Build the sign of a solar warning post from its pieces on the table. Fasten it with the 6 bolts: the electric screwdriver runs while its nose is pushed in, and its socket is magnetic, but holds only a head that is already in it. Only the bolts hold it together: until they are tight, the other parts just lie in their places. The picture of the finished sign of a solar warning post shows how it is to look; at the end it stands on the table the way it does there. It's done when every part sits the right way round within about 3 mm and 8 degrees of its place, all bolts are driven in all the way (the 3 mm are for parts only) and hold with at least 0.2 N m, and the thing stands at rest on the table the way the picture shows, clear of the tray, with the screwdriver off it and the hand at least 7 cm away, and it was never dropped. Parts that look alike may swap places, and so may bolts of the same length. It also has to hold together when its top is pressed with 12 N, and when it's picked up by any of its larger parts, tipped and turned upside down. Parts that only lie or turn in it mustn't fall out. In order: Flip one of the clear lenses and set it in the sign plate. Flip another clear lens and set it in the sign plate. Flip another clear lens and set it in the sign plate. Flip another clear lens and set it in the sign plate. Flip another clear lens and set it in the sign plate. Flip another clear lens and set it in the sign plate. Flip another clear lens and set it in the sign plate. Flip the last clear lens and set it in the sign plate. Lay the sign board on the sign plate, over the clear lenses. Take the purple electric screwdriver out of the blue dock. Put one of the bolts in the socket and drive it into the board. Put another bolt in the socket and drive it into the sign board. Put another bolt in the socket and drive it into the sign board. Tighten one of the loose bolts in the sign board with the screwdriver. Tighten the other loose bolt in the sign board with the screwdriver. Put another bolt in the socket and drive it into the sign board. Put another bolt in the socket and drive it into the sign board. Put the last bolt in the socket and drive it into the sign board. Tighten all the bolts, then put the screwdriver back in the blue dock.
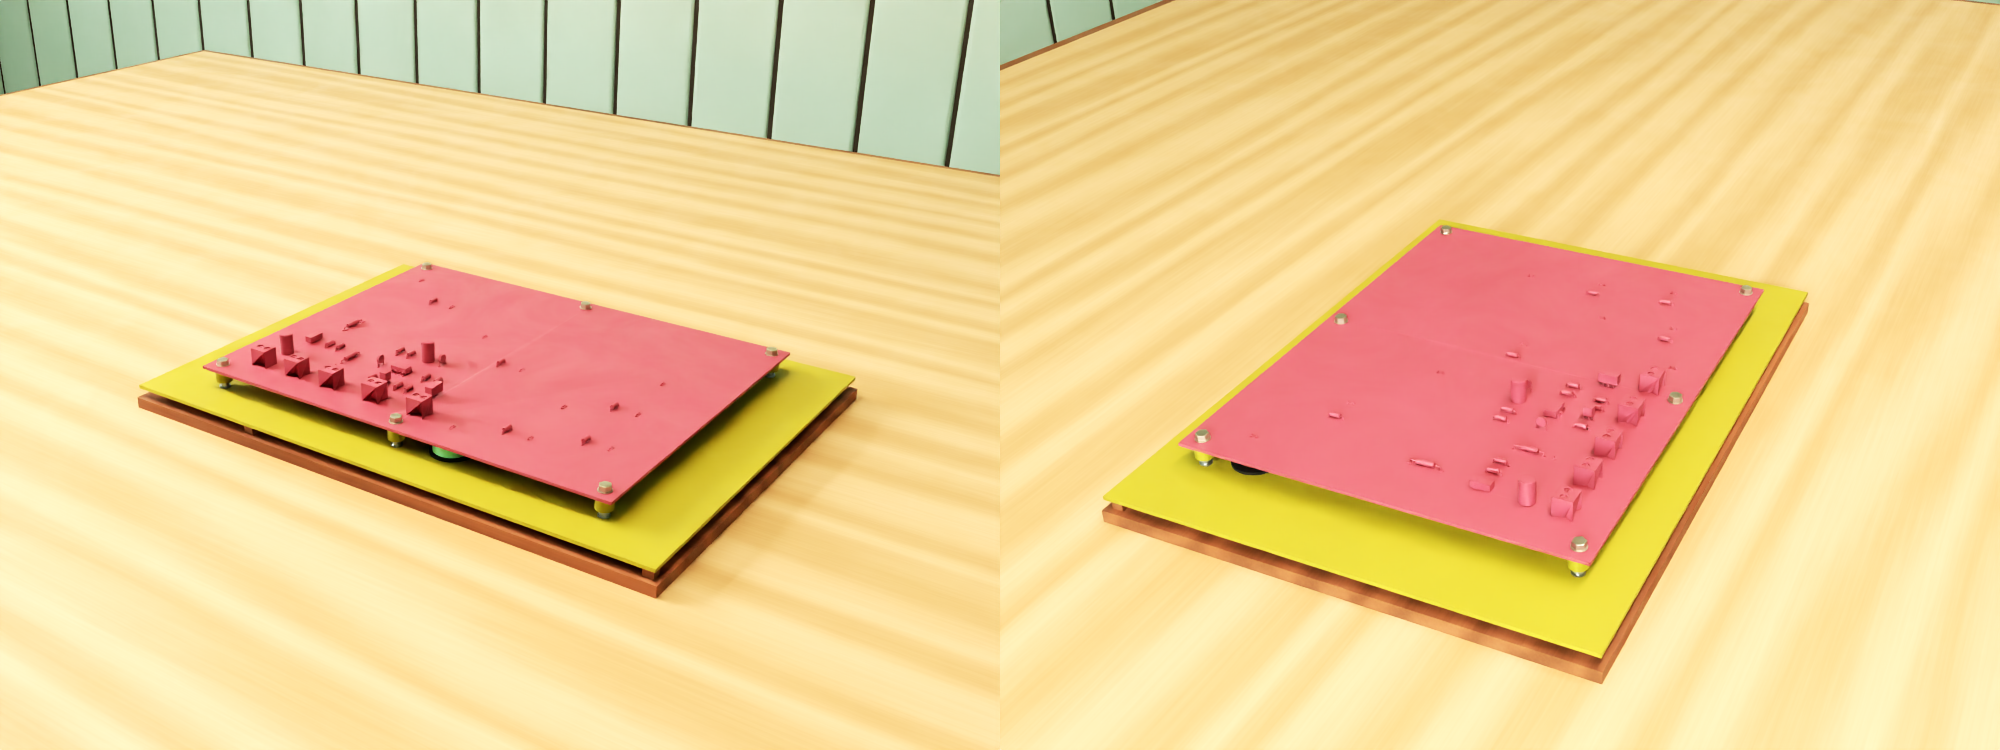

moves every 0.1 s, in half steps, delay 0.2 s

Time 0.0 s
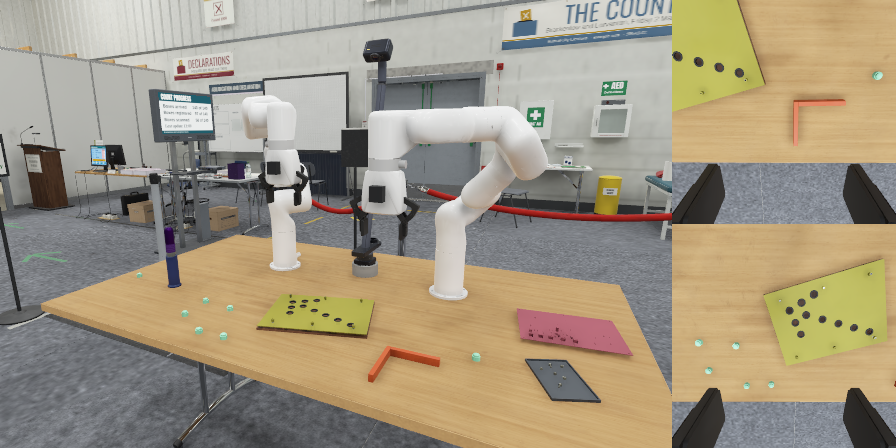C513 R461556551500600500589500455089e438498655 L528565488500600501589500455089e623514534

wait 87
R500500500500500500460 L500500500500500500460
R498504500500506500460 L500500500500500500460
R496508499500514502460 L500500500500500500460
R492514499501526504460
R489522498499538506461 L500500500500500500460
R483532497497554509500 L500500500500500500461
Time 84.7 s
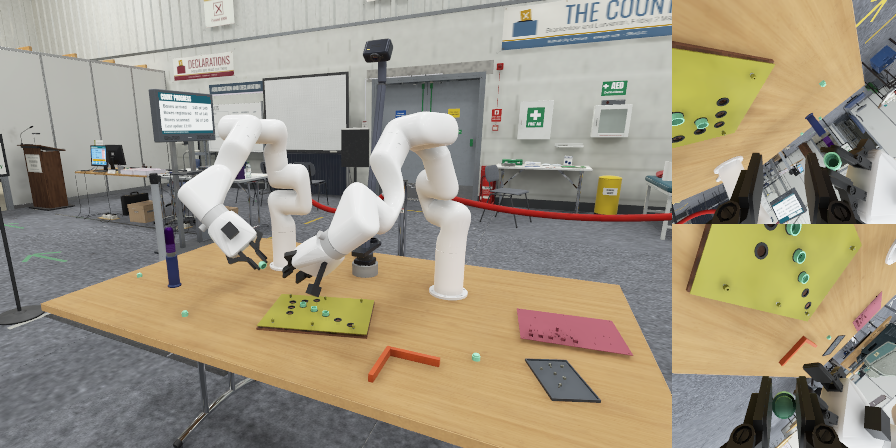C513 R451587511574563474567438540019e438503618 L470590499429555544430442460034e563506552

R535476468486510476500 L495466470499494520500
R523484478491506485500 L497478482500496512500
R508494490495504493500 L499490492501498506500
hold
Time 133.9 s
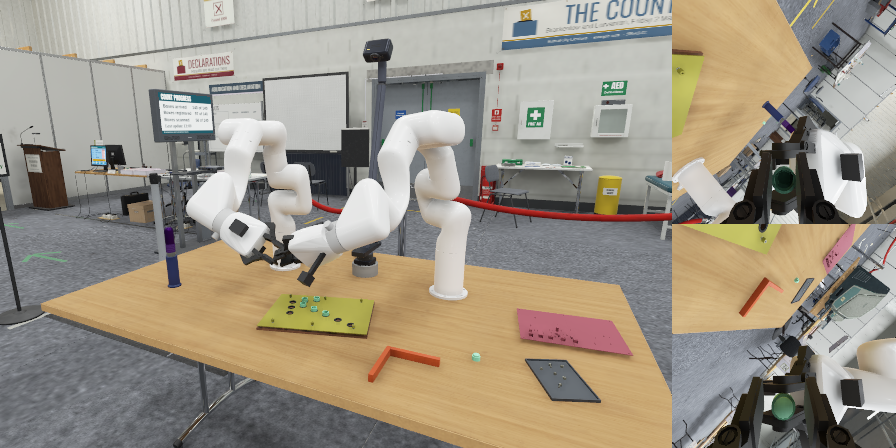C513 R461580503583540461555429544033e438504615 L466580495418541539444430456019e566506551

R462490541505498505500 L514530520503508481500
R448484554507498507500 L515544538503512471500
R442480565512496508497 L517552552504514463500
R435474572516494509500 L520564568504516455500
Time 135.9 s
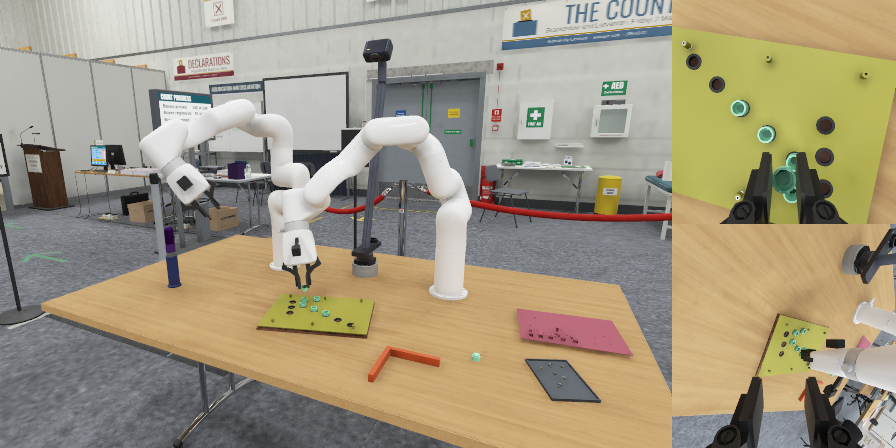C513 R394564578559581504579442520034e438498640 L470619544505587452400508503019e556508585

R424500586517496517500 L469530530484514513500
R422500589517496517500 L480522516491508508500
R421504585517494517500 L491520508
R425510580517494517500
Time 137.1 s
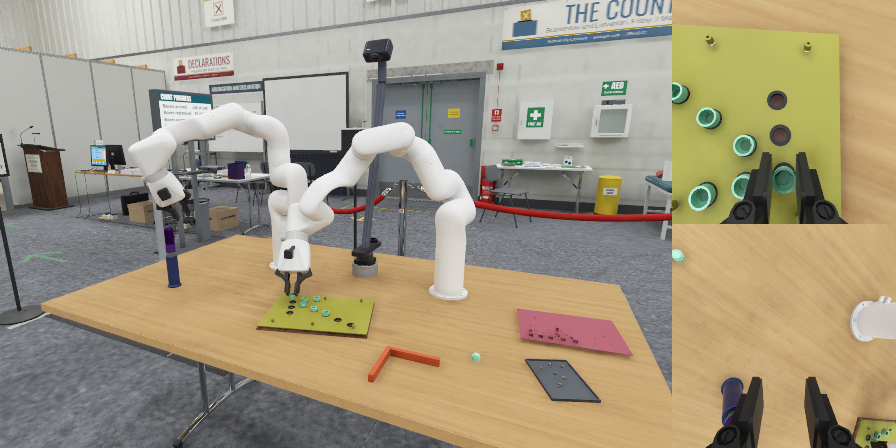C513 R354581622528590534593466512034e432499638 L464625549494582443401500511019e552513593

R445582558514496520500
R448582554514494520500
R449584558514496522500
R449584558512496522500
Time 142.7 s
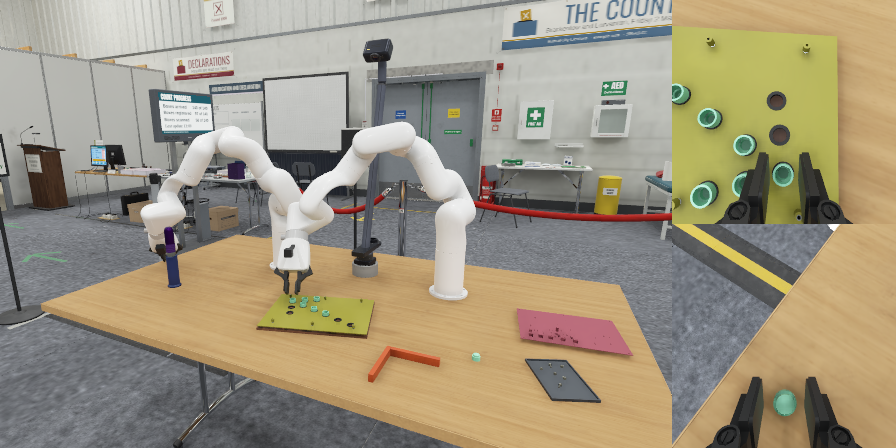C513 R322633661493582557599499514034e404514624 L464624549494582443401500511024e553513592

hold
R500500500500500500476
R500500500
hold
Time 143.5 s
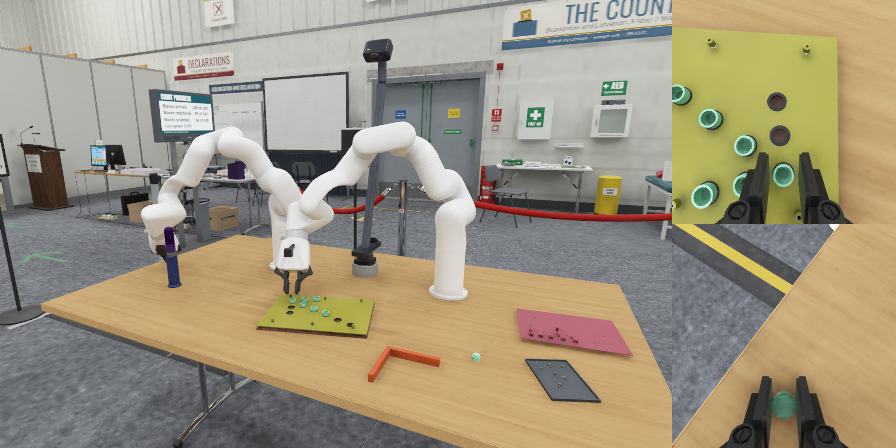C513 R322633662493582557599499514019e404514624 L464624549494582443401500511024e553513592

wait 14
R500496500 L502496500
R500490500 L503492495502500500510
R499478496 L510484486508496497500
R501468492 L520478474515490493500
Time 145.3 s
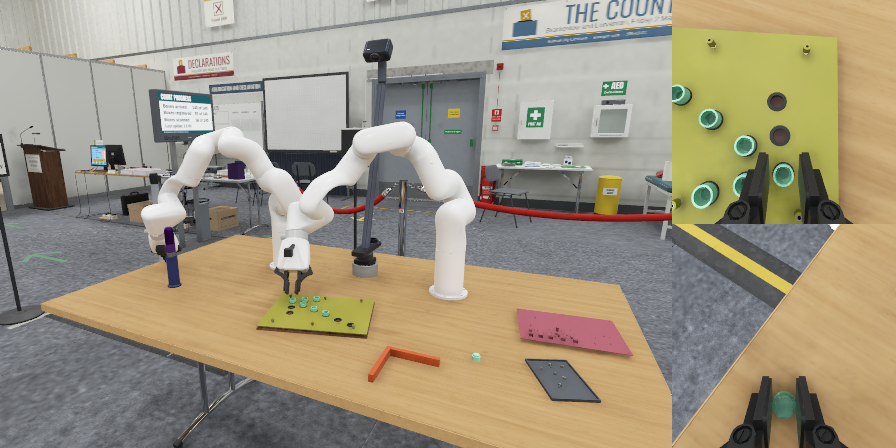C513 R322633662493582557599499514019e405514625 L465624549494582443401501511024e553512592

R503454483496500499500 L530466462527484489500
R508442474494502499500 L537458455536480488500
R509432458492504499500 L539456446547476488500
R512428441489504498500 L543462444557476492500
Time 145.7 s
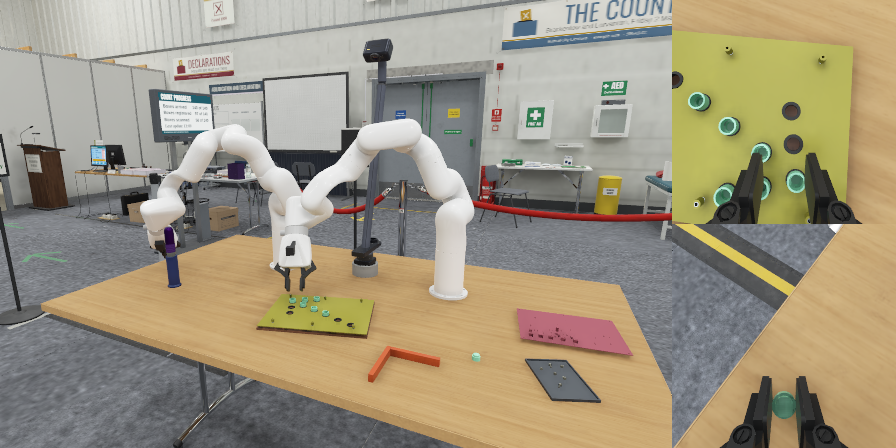C513 R322624659493583555599499514019e410509627 L470617542505590458400506502034e557508583

R512428431487504496500 L540472448565476499500
R515424422485504496500 L530476452571478510500
R516424416485504495500 L513484459571482522500
R517424420485506495500 L501492457565484535500
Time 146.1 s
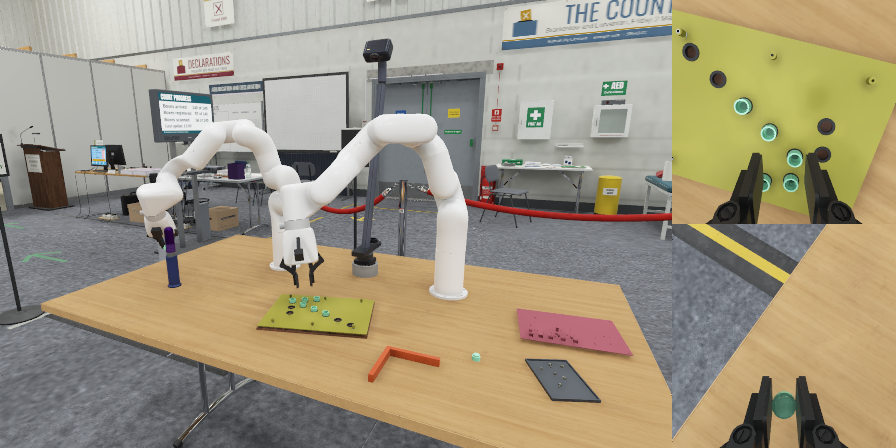C513 R325609645495588547599499511019e420503632 L478611532509600500401508489034e561505571

R520426415485504495500 L488490451558484545500
R523424409485504495500 L480486441552484554500
R527426410484504493500 L472470430541484560500
R528428418483504493500 L471458426531484562500
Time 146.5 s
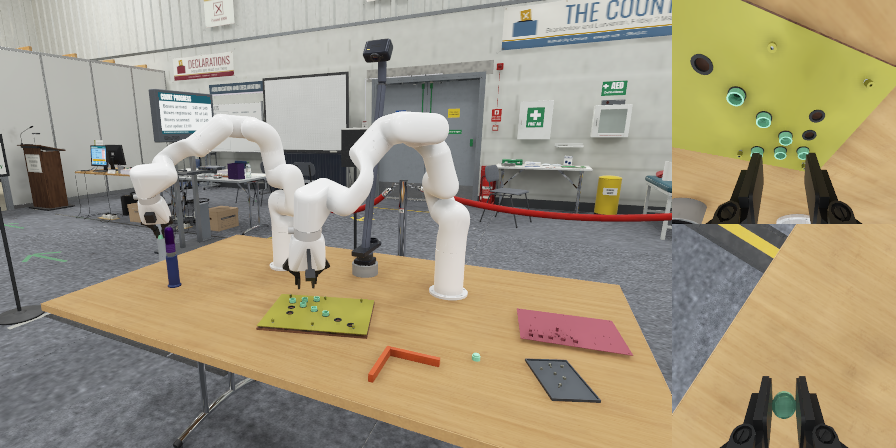C513 R329595631498592539600498509019e426501635 L476609524484592536403491480034e561506560

R532432415483504493500 L474440421520484559500
R535436411482504491500 L482432422514484556500
R541448410482502489500 L483422428507486554500e515498481
R545452407482502489500 L490422429504486548500
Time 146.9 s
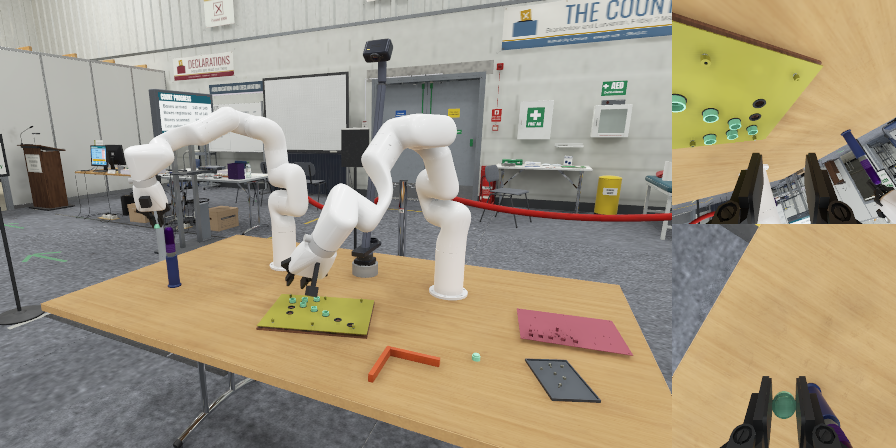C513 R335581614503596528600495507019e430500636 L471599509446570547416458465034e564506553

R548458404482502489500 L493428434501486540500
R552468404482502487500 L497442446500488533500
R557474405482502487500 L497460462500492524500
R559480405482502487500 L499476472499494516500
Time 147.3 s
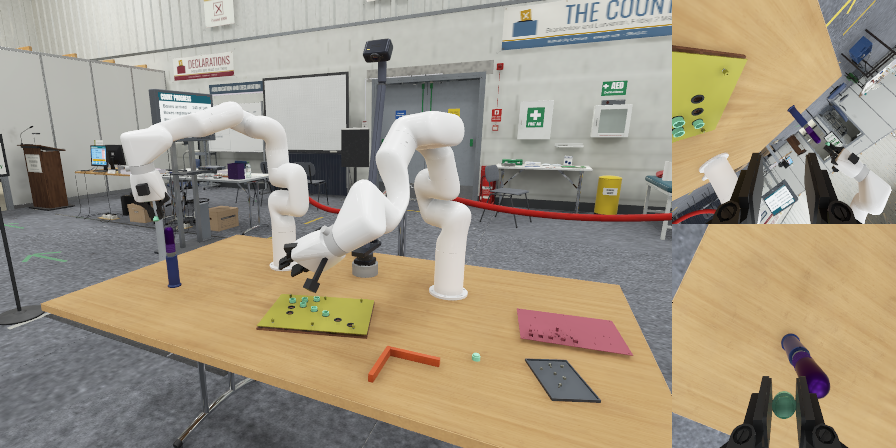C513 R344572595510598516599489507019e431499635 L469584495423548542436436458034e566506550

R562486404482502487500 L500488486499496508500
R564488410481502485500
R570492411481500485500
R568496415481500485500
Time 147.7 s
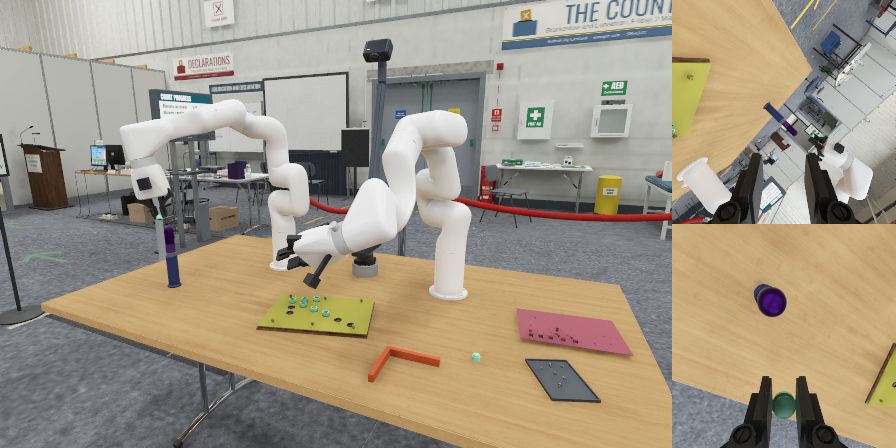C513 R358568573520598502598479508019e432499633 L469579490417540539445429456034e567506549

R574502414481500483500
R573508416483500483500
R579512417483500483500
R579512419483500483500
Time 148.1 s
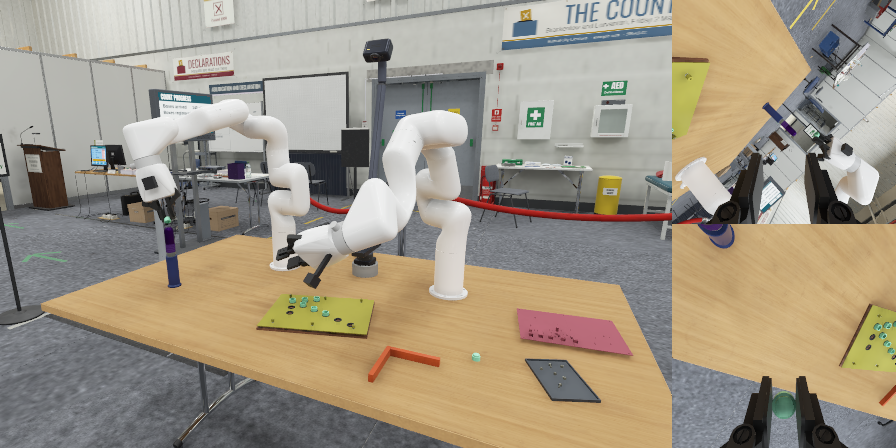C513 R371567558530595491595471511019e433499632 L469579490417540539445429456034e567506549

R580514423481500483500
R578520426483498483500
R583526429483498483500
R582528433485498482500
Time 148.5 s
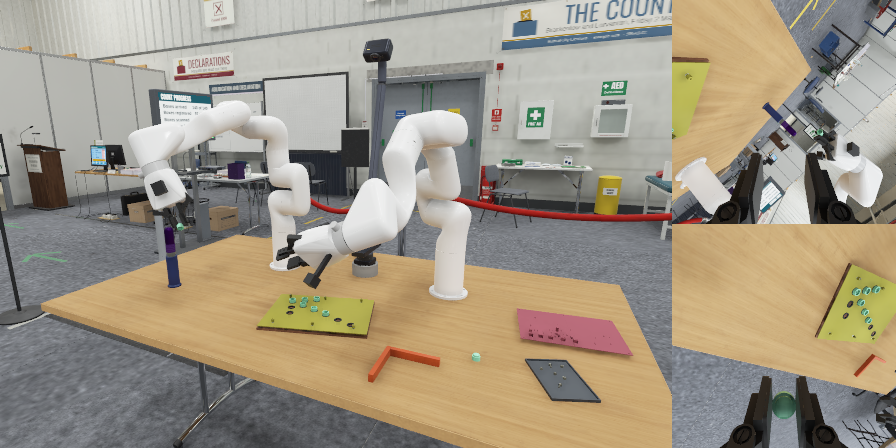C513 R387570541541589481591461515019e434500630 L469579490417540539445429456034e567506549

R586528436482498481500
R589526438484498480500
R591520438484498480500
R595516439484498480500
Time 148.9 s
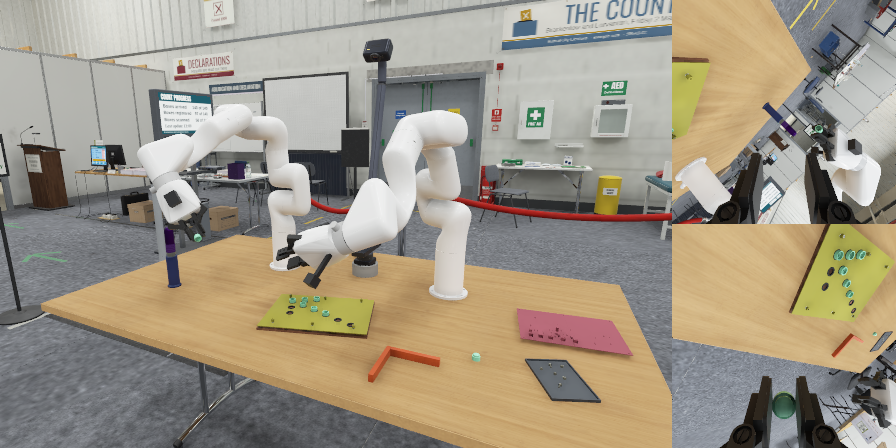C513 R405575528553580472585452522019e435500627 L469579490417540539445429456034e567506549

R598512444484498478500
R599506450484498476500
R602504454484496476500
R606504455486496476500
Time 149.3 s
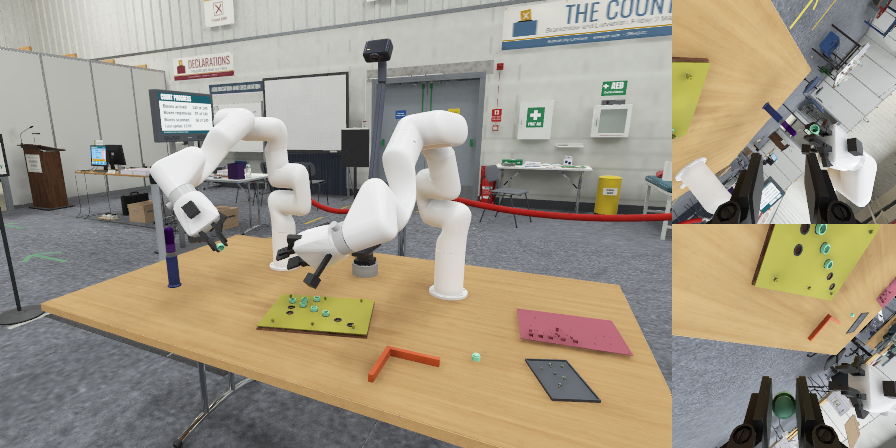C513 R425578516564569466577442529019e436501624 L469579490417540539445429456034e567506549

R604508458486496476500
R601510464486496476500
R587508473488496480500
R575506479491496481500
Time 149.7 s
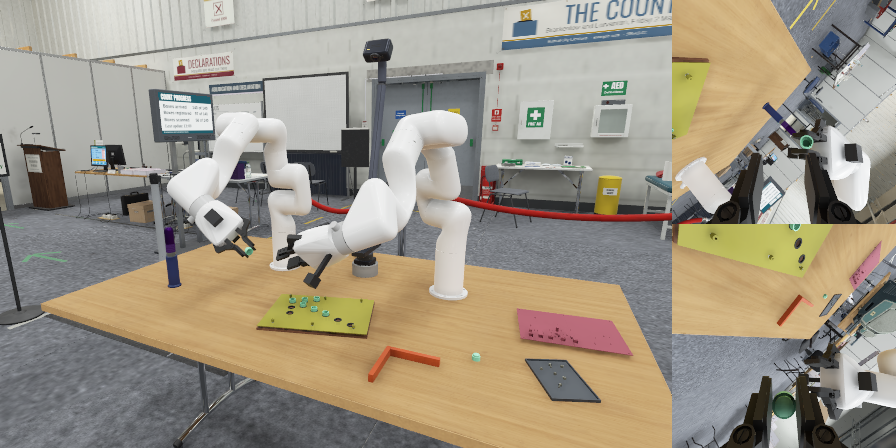C513 R446579507576553462565434538019e436503619 L469579490417540539445429456034e567506549

R556502482492498487500
R534504488494500491500
R519500495
hold
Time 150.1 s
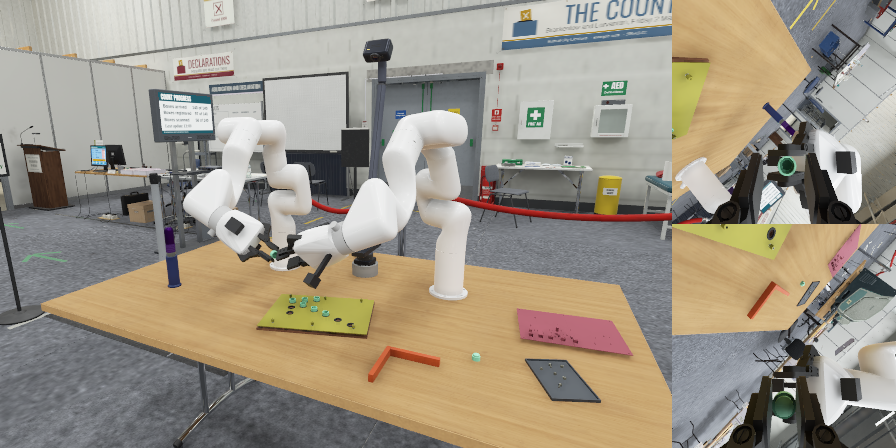C513 R460580502582541461556429543019e437504616 L469579490417540539445429456034e567506549

hold
hold
hold
hold
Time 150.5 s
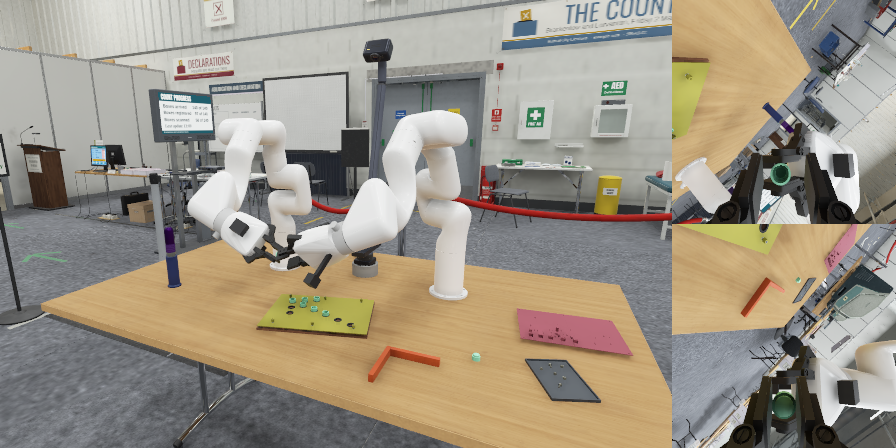C513 R462580502582541461556429543019e437504616 L469579490417540539445429456034e567506549

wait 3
L497502505
L492504512
L485506521
L483506521
L487504518
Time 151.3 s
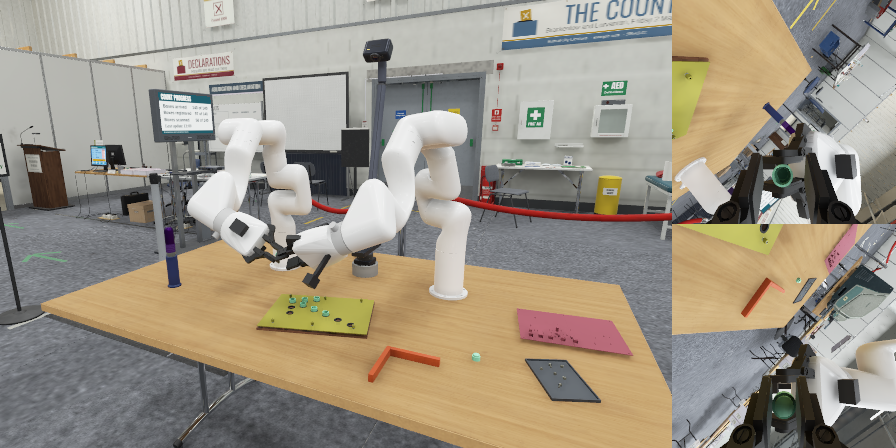C513 R462580502582541461556429543019e437504616 L467580493417540539445429456034e567506550

L492502512
hold
hold
L500500500500500500476
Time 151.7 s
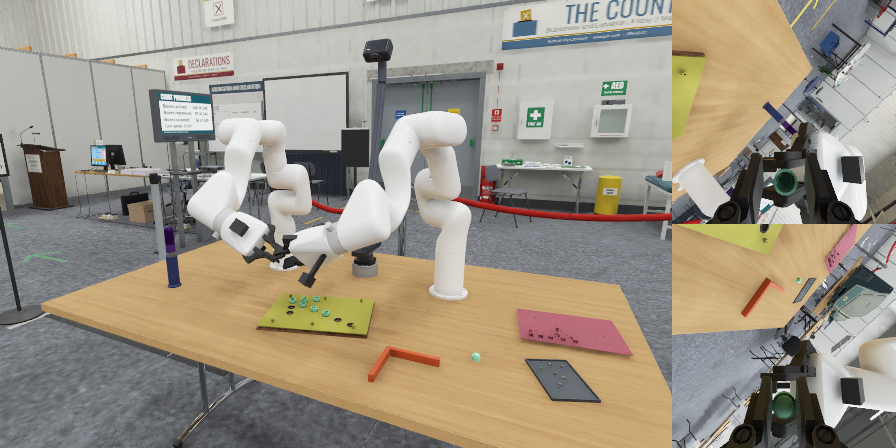C513 R462580502582541461556429543019e437504616 L466581495417540539445429456034e567506551

hold
hold
hold
hold
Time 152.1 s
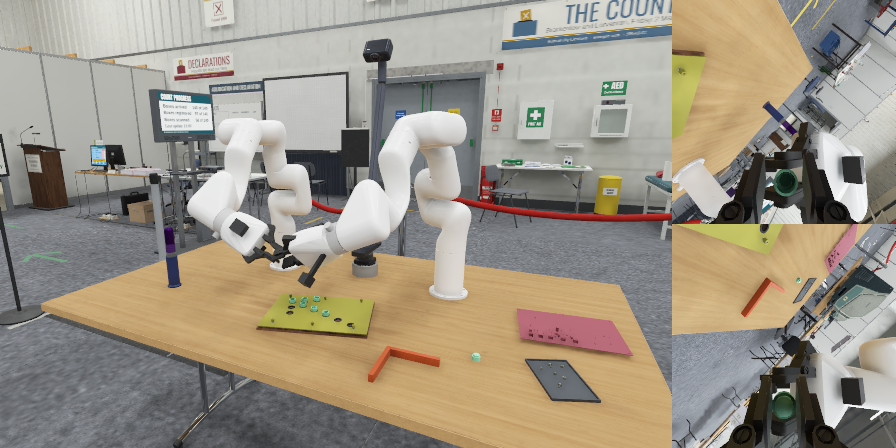C513 R462580502582541461556429543019e437504616 L466581495417540539445429456019e567506551

hold
hold
hold
hold
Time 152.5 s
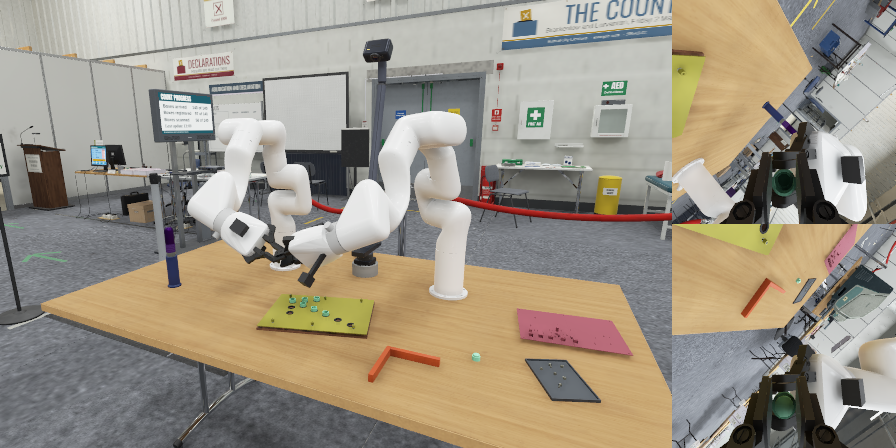C513 R462580502582541461556429543019e437504616 L466581495417540539445429456019e567506551

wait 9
R500500498498500500515
R500500498498500500514
hold
R500502502
hold
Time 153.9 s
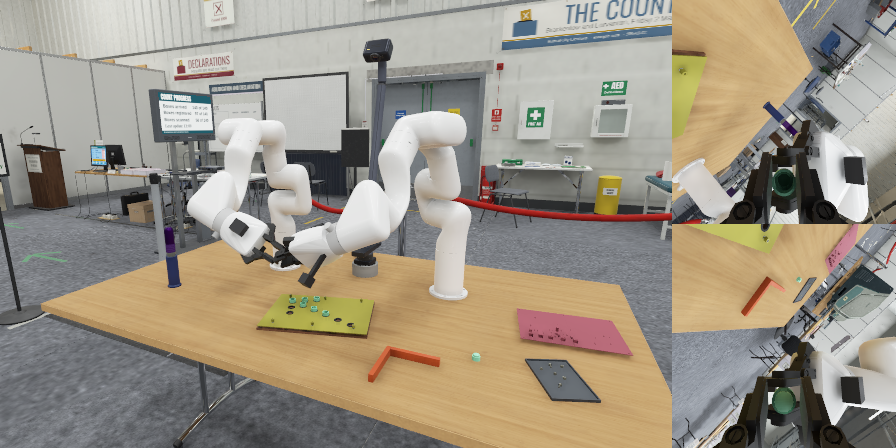C513 R461580502582541460556430544033e437504616 L466581495417540539445429456019e567506551

hold
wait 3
R495498505 L504502497
R490498512498498500504 L508504497500500498500
R477492518490496504500 L512512500501502494500
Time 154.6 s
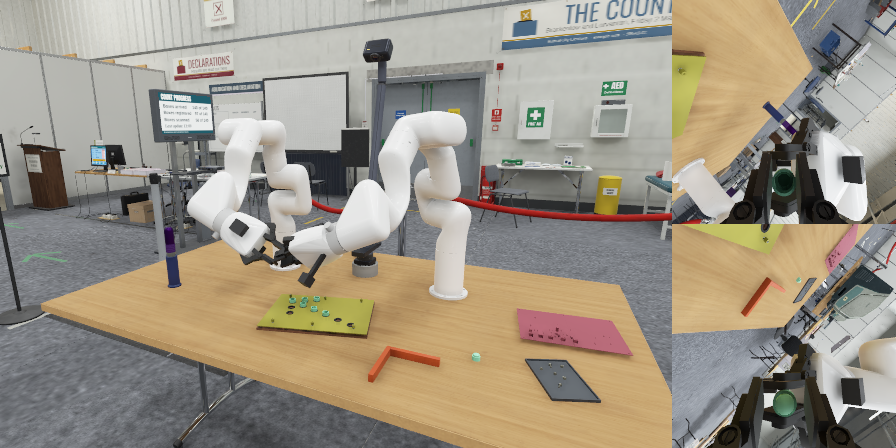C513 R462580502582541461556430544033e437504616 L466581495417540539445429456019e567506551

R469486522481490509500 L512522512504506485500
R455474524468486516497 L515538526504510475500
R446470526457480522500 L517552540502512467500
R437470525446474526500 L522566555503514459500
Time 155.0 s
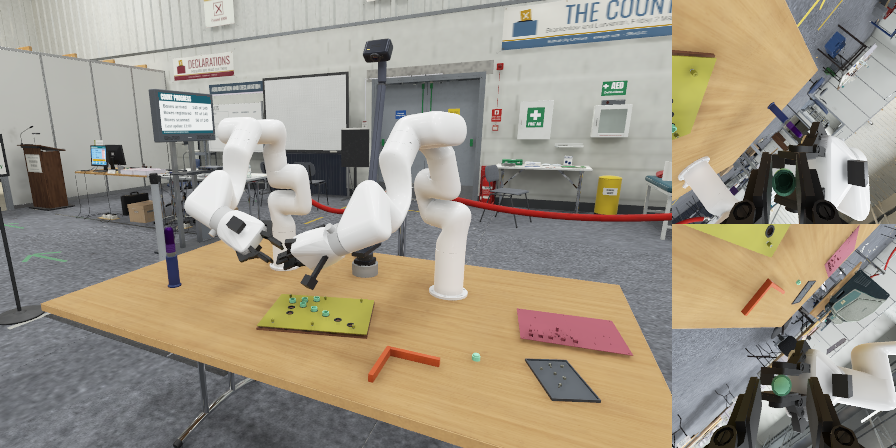C513 R457578506582541460557437553037e437503619 L468584496421545541439434456019e566506550

R431472522436470531500 L528574566502516451500
R428480521432468532500 L532574569496518444500
R426484519433468534500 L538570568489518439500
R424494519433466534500 L542562564481518436500
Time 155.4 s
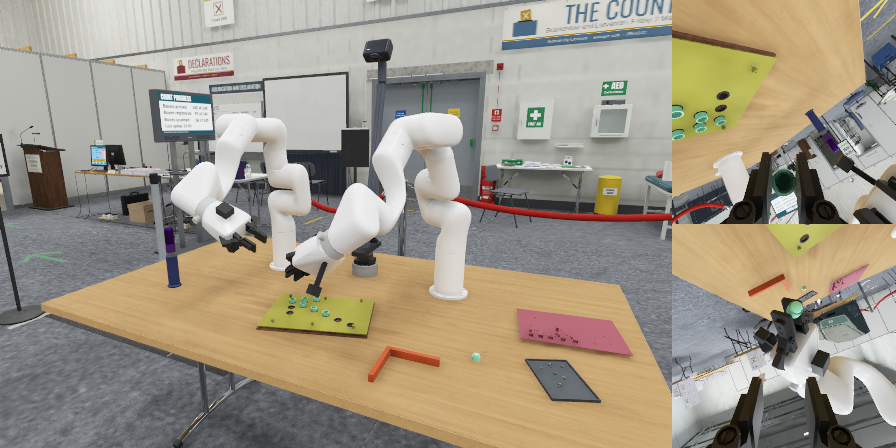C513 R444572511582541459553475581034e435502623 L473598508442565550418456462019e564506553

R422494520431466534500 L542552556473516436500e483498542
R422492520433468534500 L538536544461516438500
R428494521437470533500 L534524533451516441500
R438488515444472530500 L521514525443518451500
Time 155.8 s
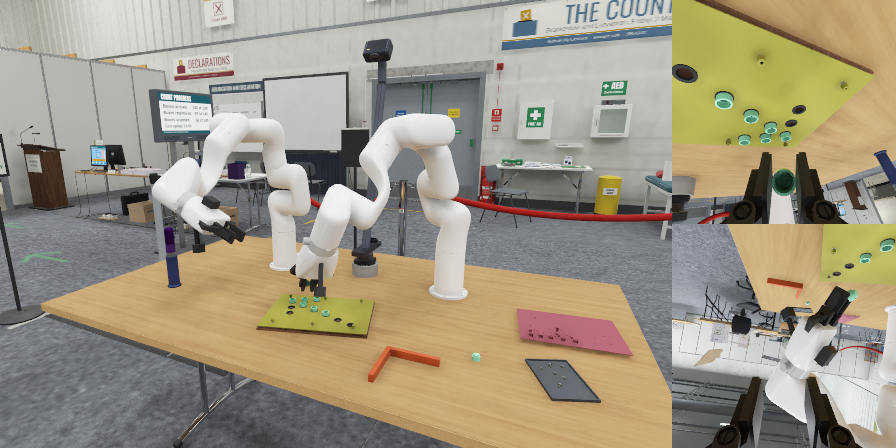C513 R428570515581540458532529590034e431503622 L481610520482588543403492476019e561506560

R445488512451476525500 L503508520434520461500
R461490509465482518500 L483508519431522475500
R475494506478490512500 L465514522431524490500
R488496502489494506500 L448522529435526501500
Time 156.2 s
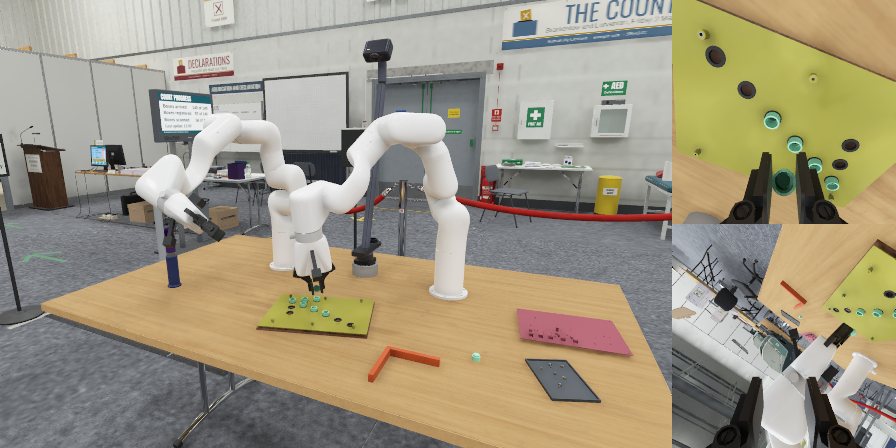C513 R416568518581540458507565576034e427504621 L485613525515599504402516486019e559505570

L434530540441528510500
R498500500498500500500 L433534544450528517500
L439538545461526519500e474526561
R500500500 L453536543472520517500
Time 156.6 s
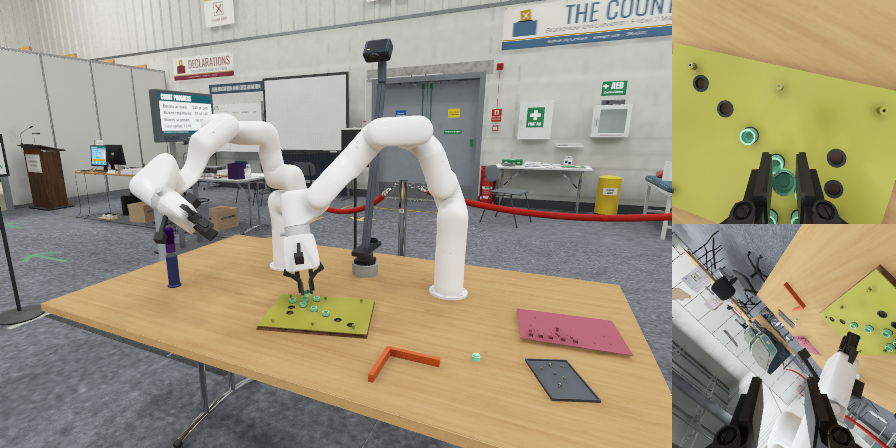C513 R413568518581541458502570571034e426504621 L474618531511591460401511498019e555509580

L463528533482514513500
L477522522490510510500
L490518512495506505500
L498512500
